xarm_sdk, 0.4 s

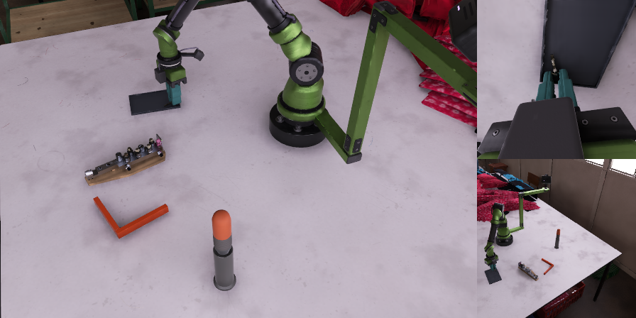R 301 -240 19, 1 0 -100, 22 -98 0, 11. Camera 510 875 858, -25 -67 -70, -93 35 -1
arm.set_servo_cartesian([300.9, -240.5, 19.1, -179.8, -0.4, 12.6])
arm.set_gripper_position(101)

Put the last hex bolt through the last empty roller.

arm.set_servo_cartesian([300.9, -240.4, 27.2, -179.8, -0.4, 12.6])
arm.set_gripper_position(74)
